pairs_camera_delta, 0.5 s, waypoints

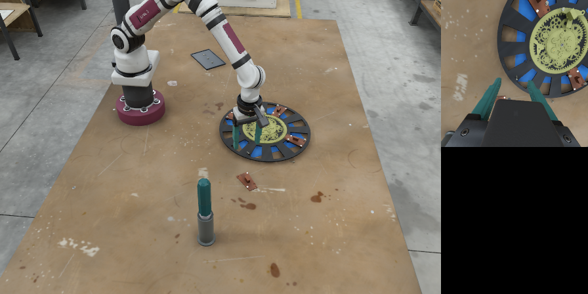R 80 -14 1092, 0 68 73, 95 -23 21, 58. Camera 1563, 0 -72 -69

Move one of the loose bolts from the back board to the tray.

position x=+7 y=+5 z=+11 rotation rx=-3.5 ry=-5.4 rz=-4.6 grip=-6
